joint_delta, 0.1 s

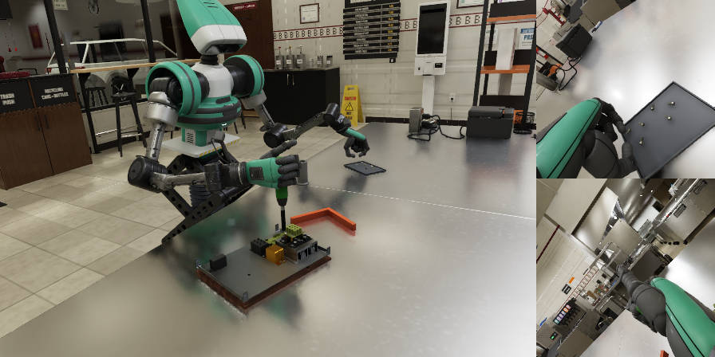R joints 11 35 12 95 116 -30 11, 600 -331 216, 49 87 5, 86 -50 12, 0, tips 66 95 80, 22 46 77, 5 44 76, -11 41 75, -29 45 75. L joints 22 19 -8 109 -10 -97 53, 526 310 30, 0 0 -100, -67 -74 0, 6, tips 17 -32 106, 18 -62 108, 7 -43 74, -10 -40 66, -21 -39 59. Torso joints 208. Base. Camera 1034 -1159 484, -51 80 -32, 85 52 -6

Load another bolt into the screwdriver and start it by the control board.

R500502500501499500501500t499500500i500501497m500501497r500501498l500500499 L500500500500500500500501t500500500i500500500m500500500r500500500l499500500 B500500500
